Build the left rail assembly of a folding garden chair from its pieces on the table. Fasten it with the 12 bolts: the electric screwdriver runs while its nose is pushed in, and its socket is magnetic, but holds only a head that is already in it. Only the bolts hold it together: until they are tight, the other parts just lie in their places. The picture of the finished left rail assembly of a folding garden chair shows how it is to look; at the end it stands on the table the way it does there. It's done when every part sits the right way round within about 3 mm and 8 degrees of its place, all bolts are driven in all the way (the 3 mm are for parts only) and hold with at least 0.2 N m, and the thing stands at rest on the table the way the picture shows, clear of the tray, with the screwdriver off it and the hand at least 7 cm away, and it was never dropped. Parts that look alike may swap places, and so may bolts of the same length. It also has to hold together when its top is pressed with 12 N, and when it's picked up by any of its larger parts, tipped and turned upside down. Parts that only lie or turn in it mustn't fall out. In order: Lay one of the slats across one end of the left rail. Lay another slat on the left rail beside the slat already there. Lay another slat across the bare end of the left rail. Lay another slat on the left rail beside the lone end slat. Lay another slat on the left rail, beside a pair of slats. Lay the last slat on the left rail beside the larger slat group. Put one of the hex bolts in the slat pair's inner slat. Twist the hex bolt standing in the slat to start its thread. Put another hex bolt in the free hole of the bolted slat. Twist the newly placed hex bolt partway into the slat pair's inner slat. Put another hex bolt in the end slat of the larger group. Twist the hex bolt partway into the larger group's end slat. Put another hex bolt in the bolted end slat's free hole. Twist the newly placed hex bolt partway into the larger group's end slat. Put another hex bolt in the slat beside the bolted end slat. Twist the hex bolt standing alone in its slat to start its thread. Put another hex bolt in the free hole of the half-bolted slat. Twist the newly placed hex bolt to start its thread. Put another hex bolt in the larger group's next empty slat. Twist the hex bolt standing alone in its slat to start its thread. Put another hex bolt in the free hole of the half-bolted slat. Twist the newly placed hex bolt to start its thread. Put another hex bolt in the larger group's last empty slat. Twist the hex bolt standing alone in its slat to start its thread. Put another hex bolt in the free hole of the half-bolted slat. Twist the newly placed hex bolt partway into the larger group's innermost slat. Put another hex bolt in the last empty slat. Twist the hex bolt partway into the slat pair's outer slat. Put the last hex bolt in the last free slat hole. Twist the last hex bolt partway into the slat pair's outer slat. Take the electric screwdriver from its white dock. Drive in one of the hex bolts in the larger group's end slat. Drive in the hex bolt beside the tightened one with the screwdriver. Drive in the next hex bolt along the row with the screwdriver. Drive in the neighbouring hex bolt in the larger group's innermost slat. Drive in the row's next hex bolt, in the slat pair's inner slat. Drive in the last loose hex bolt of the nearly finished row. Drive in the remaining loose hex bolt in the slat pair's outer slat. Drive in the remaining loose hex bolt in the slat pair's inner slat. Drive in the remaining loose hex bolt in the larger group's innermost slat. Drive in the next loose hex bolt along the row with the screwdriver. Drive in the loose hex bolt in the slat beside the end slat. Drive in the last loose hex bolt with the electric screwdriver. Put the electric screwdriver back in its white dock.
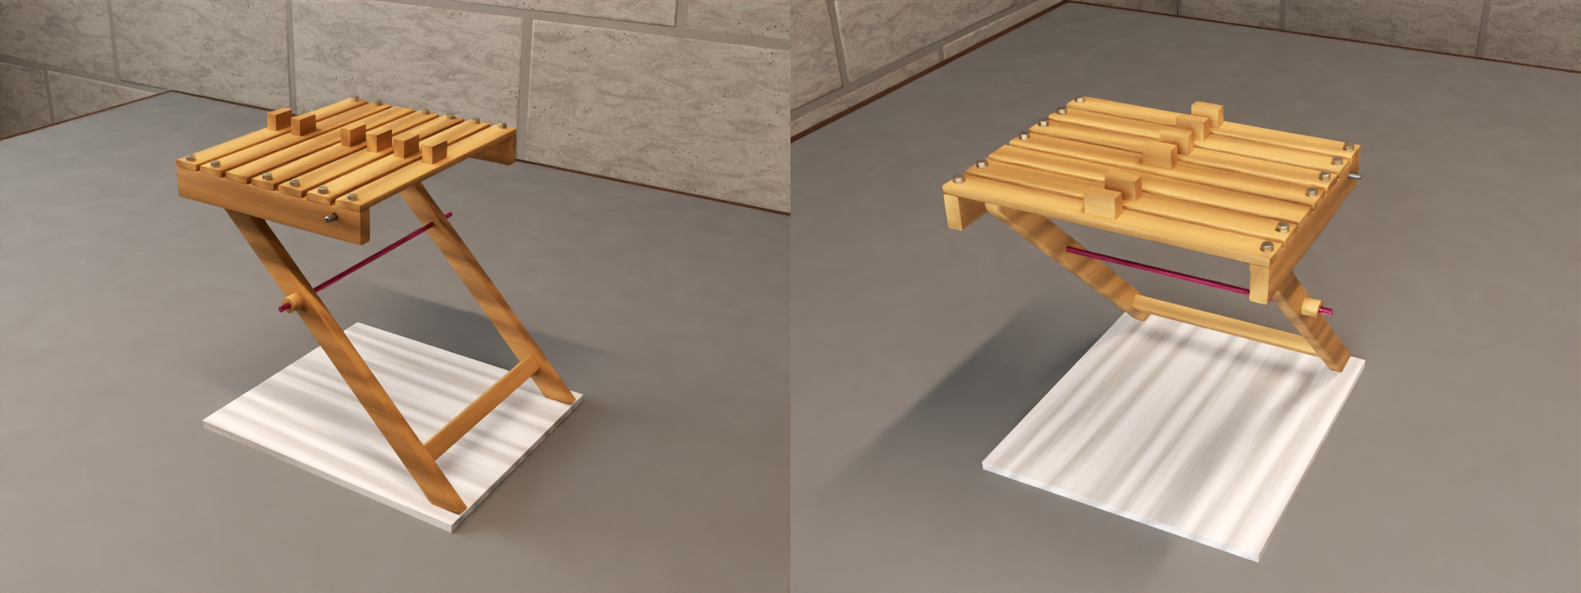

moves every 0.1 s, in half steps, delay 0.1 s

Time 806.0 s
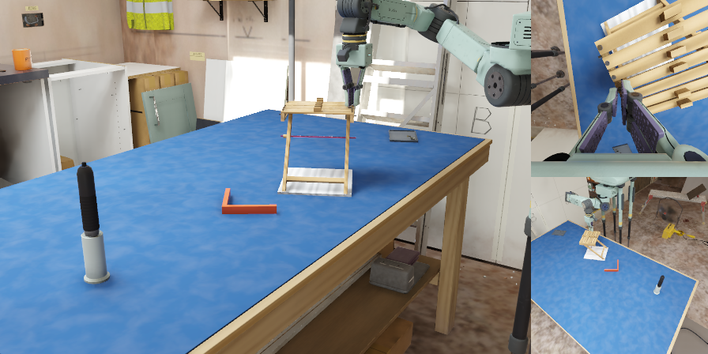C518 R560576645502600501425501566005e629528699

R502504498500590500500
R502504498500588500500
R500504496500588500500
R500504496500590500500
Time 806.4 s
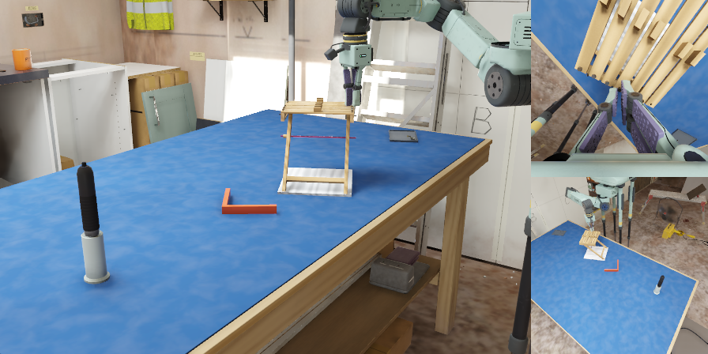C518 R560576644503600500472501596005e632522697

R500504496500592498500
R498504498500582500500
R498500498500550500500
R500498500500518500500
